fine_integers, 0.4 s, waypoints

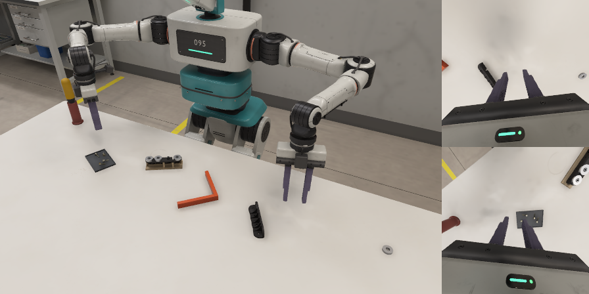R 447 -278 122, 0 0 -100, 63 78 0, 38. L 444 483 81, 14 4 -99, -31 95 0, 42. Base. Camera 1188 650 799, -71 -39 -59, -47 88 -2
44743,-27768,12237,10503,29586,19,3804,44376,48289,8119,-4776,29525,303,4228,0,0,0

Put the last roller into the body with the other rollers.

44746,-27766,12238,10499,29582,6,3804,44631,62731,7801,-8840,28081,970,4228,-5,0,0
